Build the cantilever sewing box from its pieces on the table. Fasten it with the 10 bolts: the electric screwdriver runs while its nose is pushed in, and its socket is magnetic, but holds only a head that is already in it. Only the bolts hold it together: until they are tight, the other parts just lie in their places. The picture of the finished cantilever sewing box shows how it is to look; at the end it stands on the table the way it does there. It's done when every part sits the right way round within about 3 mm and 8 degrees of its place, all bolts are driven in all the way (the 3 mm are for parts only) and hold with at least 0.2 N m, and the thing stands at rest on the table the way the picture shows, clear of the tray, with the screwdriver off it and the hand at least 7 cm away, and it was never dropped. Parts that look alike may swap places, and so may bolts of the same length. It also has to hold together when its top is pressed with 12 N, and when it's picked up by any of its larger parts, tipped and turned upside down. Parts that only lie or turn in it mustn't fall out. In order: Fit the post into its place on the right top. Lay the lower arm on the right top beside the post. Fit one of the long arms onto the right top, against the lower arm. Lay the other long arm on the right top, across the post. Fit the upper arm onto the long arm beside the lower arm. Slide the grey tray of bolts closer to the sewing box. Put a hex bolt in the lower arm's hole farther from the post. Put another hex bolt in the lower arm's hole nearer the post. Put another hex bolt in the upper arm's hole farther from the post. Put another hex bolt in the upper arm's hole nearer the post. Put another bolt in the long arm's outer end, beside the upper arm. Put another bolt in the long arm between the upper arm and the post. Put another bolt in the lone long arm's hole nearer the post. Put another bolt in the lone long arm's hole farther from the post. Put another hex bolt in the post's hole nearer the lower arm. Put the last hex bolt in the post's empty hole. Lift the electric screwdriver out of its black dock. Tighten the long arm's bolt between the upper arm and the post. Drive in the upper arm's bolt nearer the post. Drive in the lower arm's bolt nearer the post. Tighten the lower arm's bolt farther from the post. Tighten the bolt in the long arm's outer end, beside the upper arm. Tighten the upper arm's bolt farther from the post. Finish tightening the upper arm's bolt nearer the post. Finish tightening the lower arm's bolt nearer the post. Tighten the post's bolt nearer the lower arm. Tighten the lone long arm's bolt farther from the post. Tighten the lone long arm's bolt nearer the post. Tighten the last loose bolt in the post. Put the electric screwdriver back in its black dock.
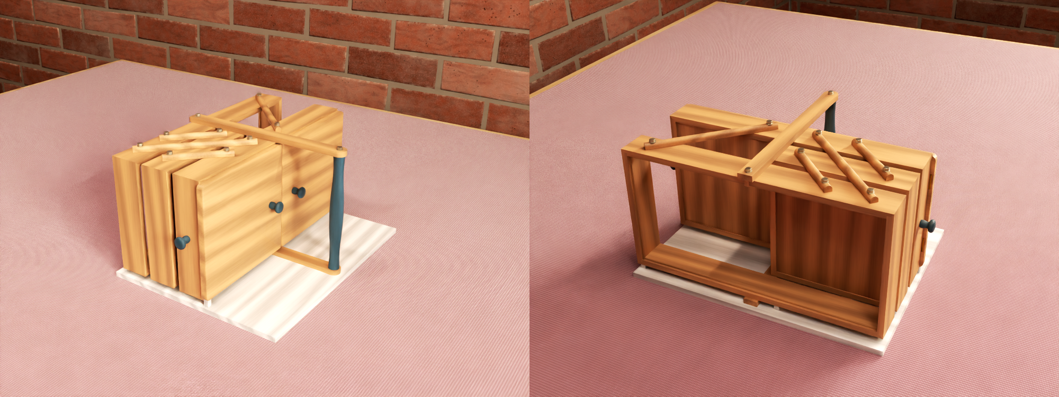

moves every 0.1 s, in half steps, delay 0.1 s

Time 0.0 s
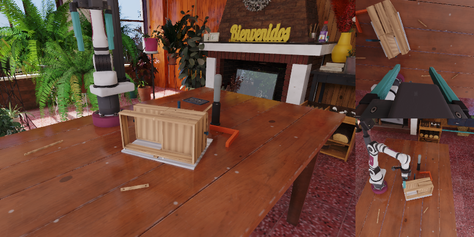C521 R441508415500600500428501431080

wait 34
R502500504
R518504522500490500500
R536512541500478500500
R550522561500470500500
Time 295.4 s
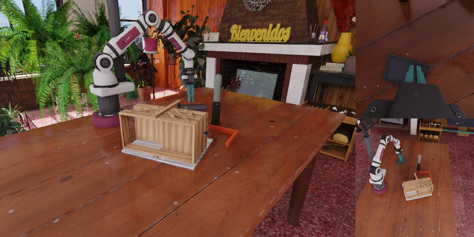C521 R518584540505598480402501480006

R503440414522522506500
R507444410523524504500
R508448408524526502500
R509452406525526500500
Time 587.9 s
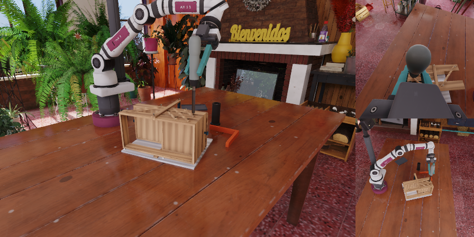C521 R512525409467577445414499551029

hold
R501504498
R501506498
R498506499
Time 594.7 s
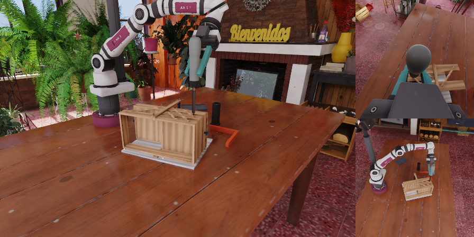C521 R512526409467577445414499551029

hold
hold
hold
hold
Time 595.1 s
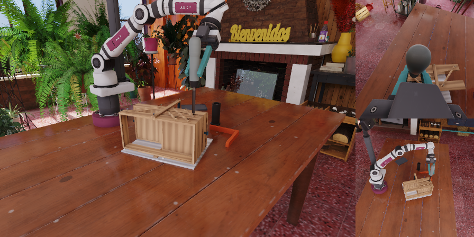C521 R512526409467577445414499551029

hold
hold
hold
hold
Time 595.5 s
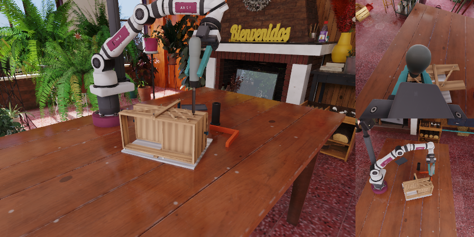C521 R512526409467577445414499551029

hold
hold
hold
hold
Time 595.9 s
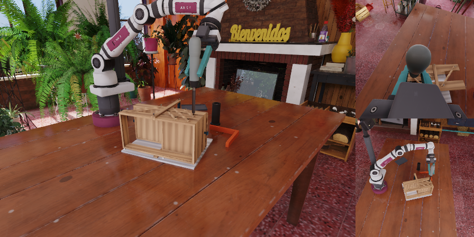C521 R512526409467577445414499551029

hold
hold
hold
hold
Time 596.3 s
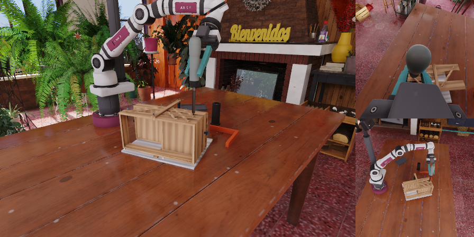C521 R512526409467577445414499551029

hold
hold
hold
hold
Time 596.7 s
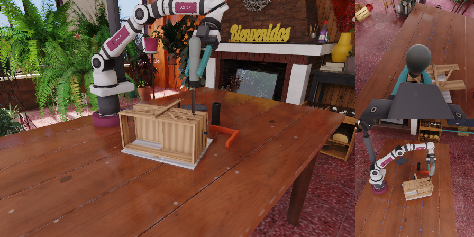C521 R512526409467577445414499551029

hold
hold
hold
hold
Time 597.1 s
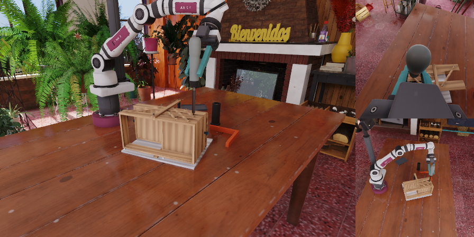C521 R512526409467577445414499551029

R498506499
hold
R497504498
hold
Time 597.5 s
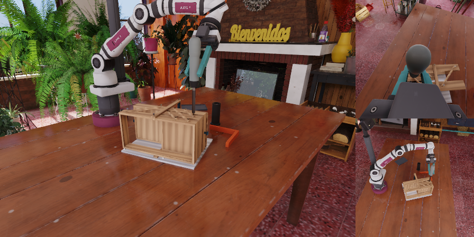C521 R512526409467577445414500551029

R496506495
hold
R499504497
R501506498
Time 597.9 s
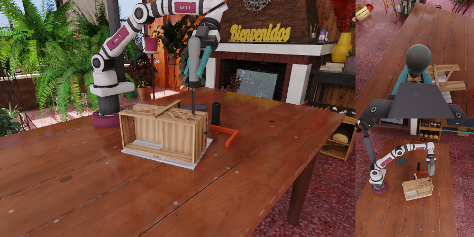C521 R511526409467577445414500551029

R501506498
R503506499
hold
R502506501
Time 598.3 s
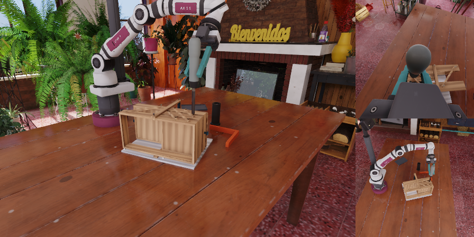C521 R512526409466576445414499551029

hold
hold
hold
R500506500
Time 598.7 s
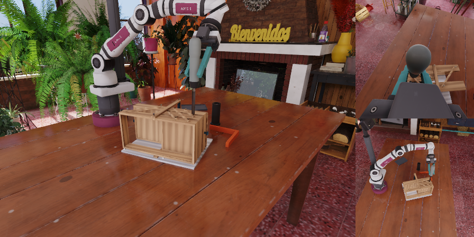C521 R512527409466576445414499551029

hold
hold
hold
hold
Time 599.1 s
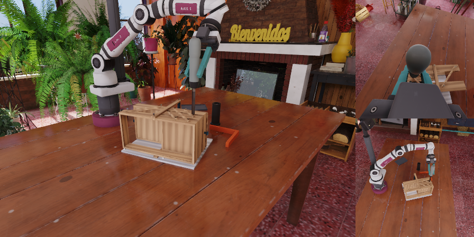C521 R512527409466576445414499551029

hold
hold
hold
hold
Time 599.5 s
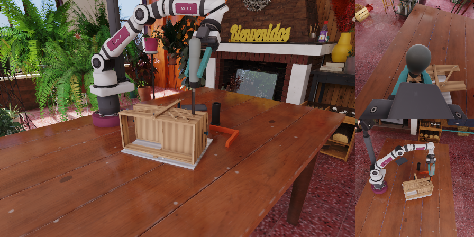C521 R512527409466576445414499551029

hold
hold
hold
hold
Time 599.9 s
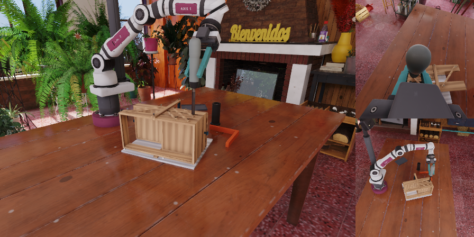C521 R512527409466576445414499551029

hold
R502508501
hold
hold
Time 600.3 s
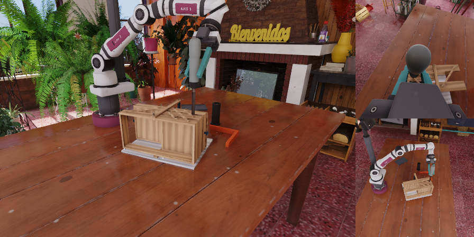C521 R512527409466576445414499551029

R502506501
hold
hold
R502506501
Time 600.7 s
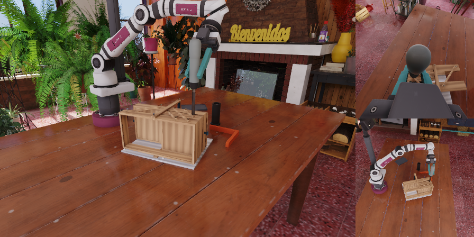C521 R512527409466576444414499551029

R502508501
hold
hold
hold
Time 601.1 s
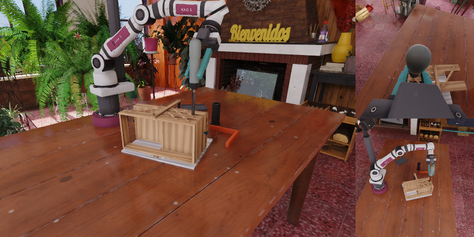C521 R512528409466576444414499551029

hold
hold
R502508501
hold
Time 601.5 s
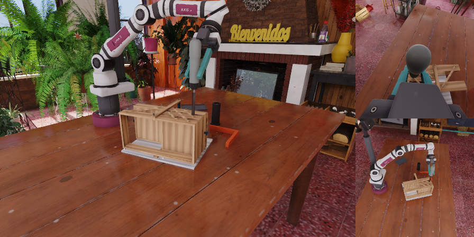C521 R512528409466576444414499551029

hold
hold
hold
hold
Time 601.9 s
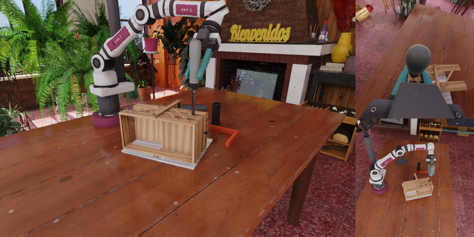C521 R512528409466576444414499551029

R500508500
hold
hold
hold
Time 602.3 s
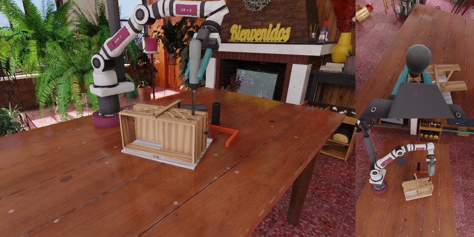C521 R512528409466576445414499551029

hold
hold
R502506501
hold
hold
hold
R502508501
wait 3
R500508500
hold
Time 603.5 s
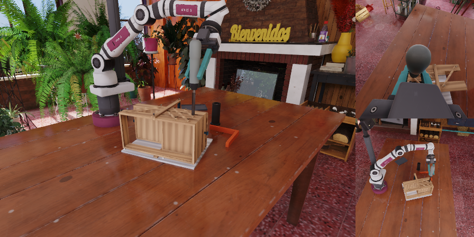C521 R512528409466576444414499551029

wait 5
R502506501
hold
hold
R502508501
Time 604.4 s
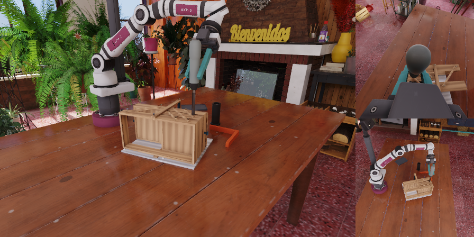C521 R512528409466576444414499551029

hold
hold
hold
hold
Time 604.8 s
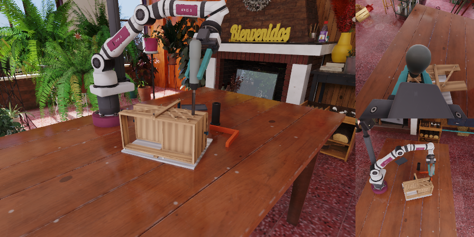C521 R512528409466576444414499551029

hold
hold
hold
hold
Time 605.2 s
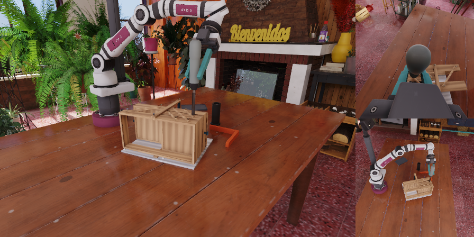C521 R512528409466576444414499551029

hold
hold
hold
hold
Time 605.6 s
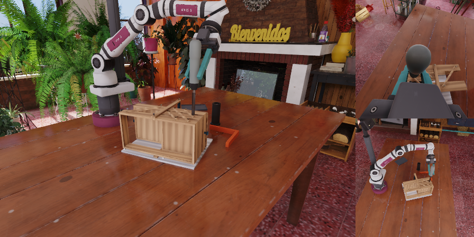C521 R512528409466576444414499551029

hold
hold
hold
hold
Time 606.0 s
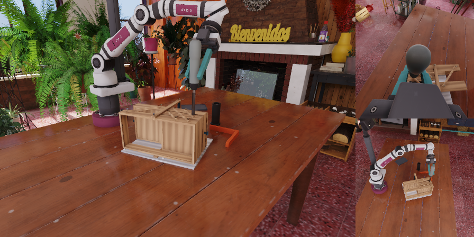C521 R512528409466576444414499551029

hold
hold
hold
hold
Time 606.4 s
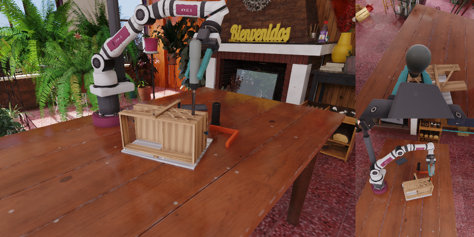C521 R512528409466576444414499551029

hold
hold
hold
hold
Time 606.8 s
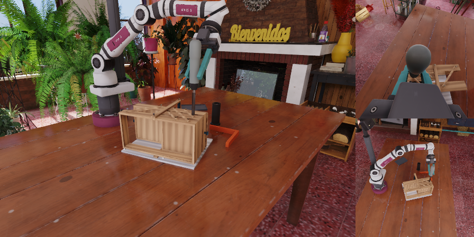C521 R512528409466576444414499551029

hold
hold
hold
hold
